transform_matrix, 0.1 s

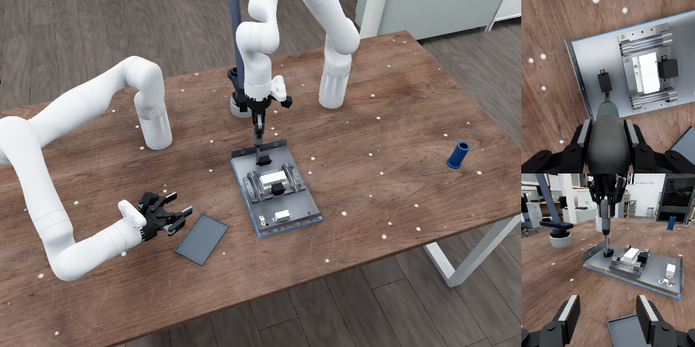R 443 -325 130, -45 85 -26, 88 47 1, 60. L 283 -41 185, 1 1 -100, 97 -24 1, 34. Camera 1131 -337 1096, -58 21 -78, 32 95 1
right matrix: -0.128 0.883 -0.452 0.443 0.226 0.470 0.853 -0.325 0.966 0.007 -0.259 0.130; gripper: 0.060
left matrix: 0.244 0.970 0.014 0.283 0.970 -0.244 0.009 -0.041 0.012 0.012 -1.000 0.185; gripper: 0.034

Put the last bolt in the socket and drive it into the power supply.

right matrix: -0.127 0.883 -0.452 0.443 0.226 0.470 0.853 -0.325 0.966 0.007 -0.259 0.130
left matrix: 0.244 0.970 0.015 0.282 0.970 -0.245 0.010 -0.041 0.013 0.012 -1.000 0.181; gripper: 0.000
